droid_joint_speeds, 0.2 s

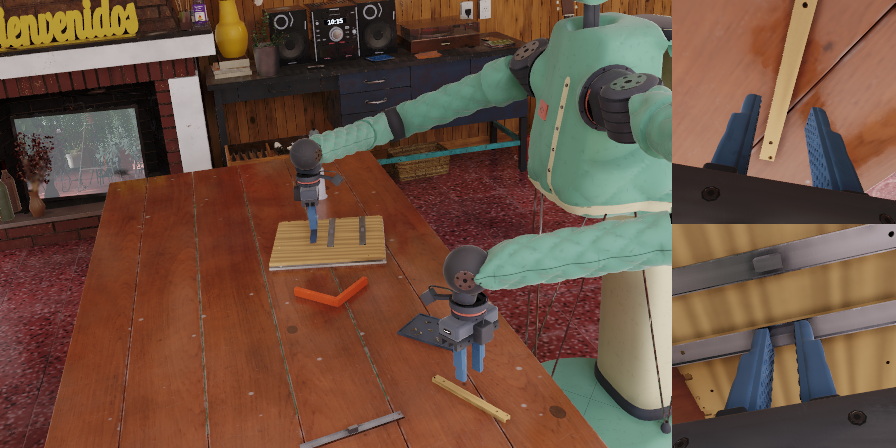R joints 54 47 -60 105 68 -98 -119, 749 -255 811, -1 0 -100, 19 98 0, 17. L joints 73 87 -88 113 -97 76 -35, 590 592 830, 0 0 -100, -89 -46 0, 34. Torso joints 631. Camera 1000 1741 1659, -14 -91 -39, -98 19 -8

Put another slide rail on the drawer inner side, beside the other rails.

[0.05, 0.00, 0.03, 0.02, 0.05, -0.07, 0.01, 0.91, 0.00, 0.00, 0.00, 0.00, 0.00, 0.00, 0.00, 0.69, 0.000]
